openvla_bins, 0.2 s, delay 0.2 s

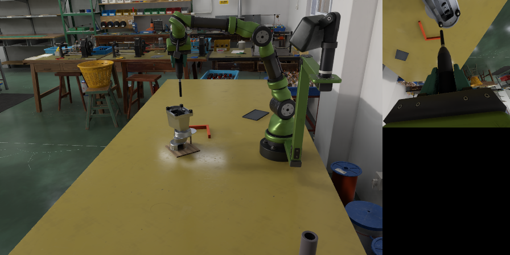R -54 -276 1313, -3 54 84, -99 9 -10, 37. Camera 648, -4 -92 -39

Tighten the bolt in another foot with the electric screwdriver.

127 132 128 132 129 125 0
